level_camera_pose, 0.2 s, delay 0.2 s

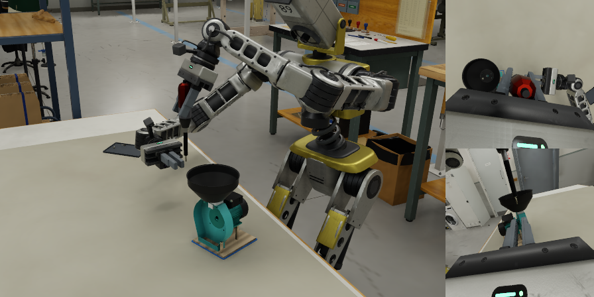R -119 553 1239, 53 0 -85, -85 1 -53, 9. L -102 384 1189, -42 88 -22, -46 0 89, 30. Base. Camera 724, 0 38 93, 100 -1 0
R470638560553500415415501447009 L475596547458588478454500589030 B500500500

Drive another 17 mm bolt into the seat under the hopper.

R460643578552522418415506448010 L482587534457588478454500589000
